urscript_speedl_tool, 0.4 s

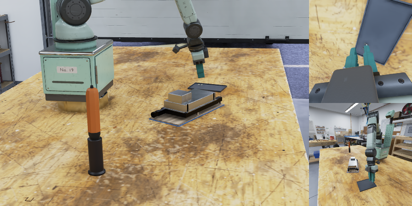R 190 513 2055, 17 95 27, 3 27 -96, 17. Camera 570, -1 30 95, 100 2 0

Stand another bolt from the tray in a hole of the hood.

speedl(in_tool([0.000, 0.005, 0.016, -0.31, -0.15, 0.62]), a=5)
rq_move(209)
